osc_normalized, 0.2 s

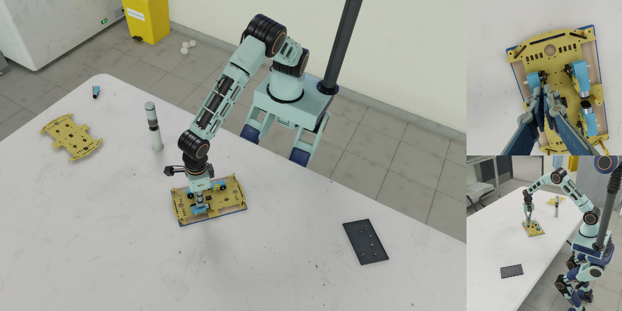R 586 -30 814, 0 2 -100, -65 -76 -1, 2. Base. Camera 1087 371 1830, -55 -31 -77, -52 85 3

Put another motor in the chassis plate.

[0.008, -0.007, 0.003, 0.000, 0.000, 0.000, 1.00, 0.000, 0.000, 0.000]
